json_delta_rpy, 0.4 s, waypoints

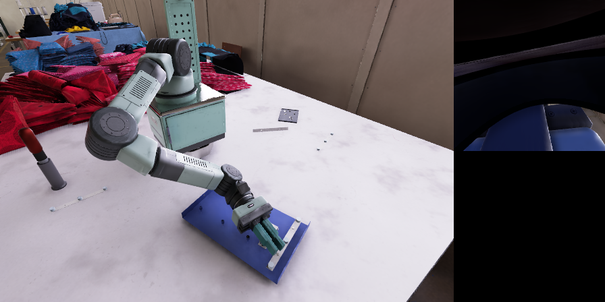R 578 -56 59, 98 -3 -19, 3 100 0, 11. Camera 771 -309 553, -69 44 -58, 56 83 -3

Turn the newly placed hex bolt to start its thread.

{"arm": {"position": {"x": 0.4, "y": 0.5, "z": 1.9}, "rotation": {"roll": -0.2, "pitch": -0.3, "yaw": 0.5}}}
